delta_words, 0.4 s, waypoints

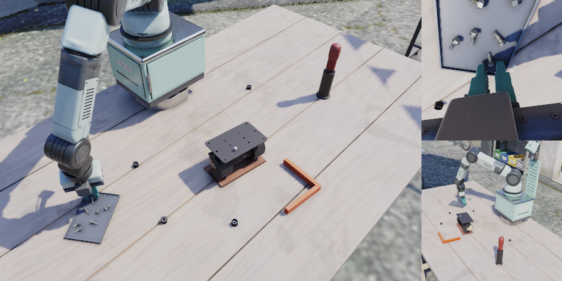R -328 789 589, -6 98 20, -96 0 -26, 14. Camera 814, 0 71 71, 100 1 0

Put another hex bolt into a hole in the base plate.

R down 5 tipaway 0
